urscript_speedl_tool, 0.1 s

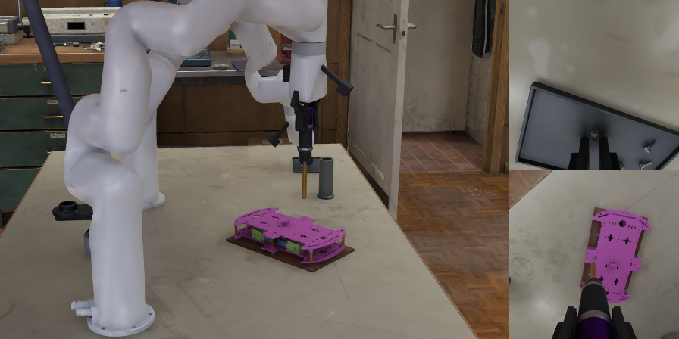R 115 414 1680, -2 100 1, -52 0 -85, 31. L 155 676 2255, 20 98 8, -37 0 93, 9. Camera 709, 0 30 95, 100 0 0

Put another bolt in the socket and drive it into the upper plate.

speedl(in_tool([0.000, 0.000, 0.000, 0.00, 0.00, 0.00]), a=5) # right
rq_move(200) # right
speedl(in_tool([0.016, -0.007, 0.015, 0.00, 0.00, 0.00]), a=5) # left
rq_move(228) # left
